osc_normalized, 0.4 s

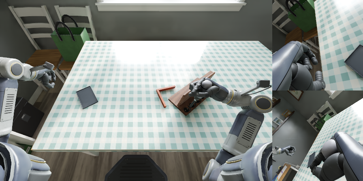R 382 -215 235, -21 98 -7, 98 21 1, 0, tips 11 27 123, 21 28 114, 7 38 73, -10 38 73, -22 37 72. L 486 423 154, 0 0 -100, -97 -26 0, 7, tips 17 -31 106, 18 -63 108, 7 -44 74, -10 -40 66, -22 -39 60. Base. Head 0 53. Camera 107 0 597, 60 0 -80, 0 -100 0

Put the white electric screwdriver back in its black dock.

[-0.159, -0.133, 0.401, 0.000, 0.000, 0.000, 1.00, 0.000, 0.000, 0.000, 0.000, 0.000, 0.000, 0.000, 0.000, 0.000, 0.000, 0.000, 0.000, 0.000, 0.000, 0.000, 0.000, 0.000, 0.000, 0.000, 0.000, 0.000, 0.85, 0.000, 0.000, 0.000, 0.000, 0.000, 0.000, 0.000, 0.000, 0.000, 0.000, 0.000, 0.000, 0.000, 0.000, 0.000, 0.000, 0.000, 0.000, 0.000, 0.000]
